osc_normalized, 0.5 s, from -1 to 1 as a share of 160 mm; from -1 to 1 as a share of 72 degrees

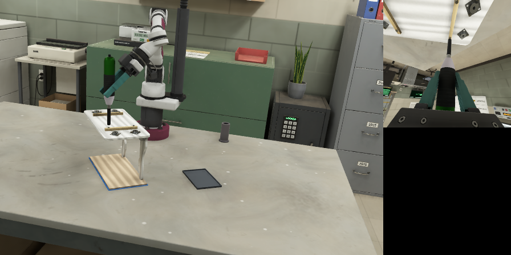R 537 -14 323, 45 -55 -70, 77 64 0, 35. Camera 1778 473 669, -94 -15 -32, -19 98 9

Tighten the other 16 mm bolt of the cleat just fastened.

[-0.171, 0.244, 0.100, 0.000, 0.000, 0.000, 0.36]
